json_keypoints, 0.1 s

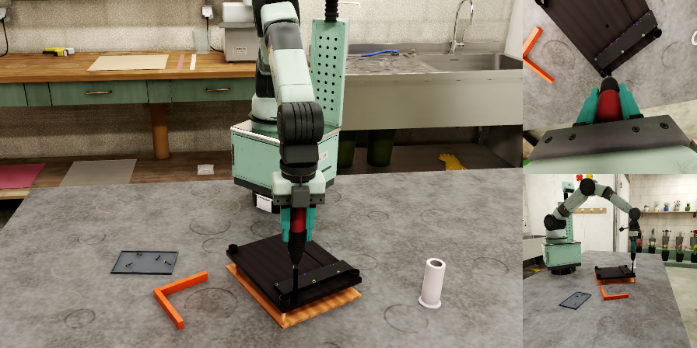R 437 357 211, 0 1 -100, -67 74 0, 34. Camera 1141 840 712, -71 -58 -40, -63 78 0
{"arm": {"points": [437.1, 356.7, 331.2, 455.2, 337.5, 211.1, 419.1, 377.3, 211.3]}}

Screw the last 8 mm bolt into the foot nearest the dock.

{"arm": {"points": [443.6, 354.6, 344.2, 450.3, 348.0, 224.1, 436.9, 362.8, 224.2]}}
